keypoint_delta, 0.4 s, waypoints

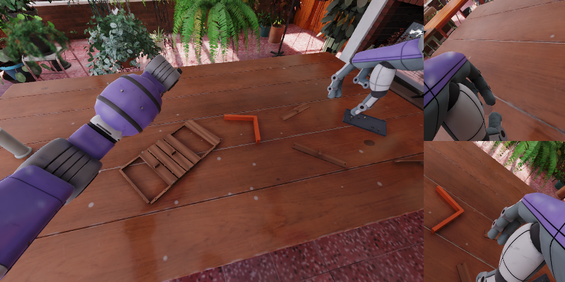R 296 224 305, 0 100 0, -22 0 98, 48, tips 15 15 124, 24 78 125, 6 78 125, -10 40 66. L -234 398 453, -9 100 3, 94 9 -34, 4, tips 18 -33 106, 18 -61 108, 6 -43 75, -10 -40 66. Base. Head -1 50. Camera 478, 0 77 64, 100 0 0

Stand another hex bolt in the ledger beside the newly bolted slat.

R501501501498500504500500495t500500500i500500500r500500500 L501500501504501498495500501t500500500i500500500m500500499 B521433450 E499500
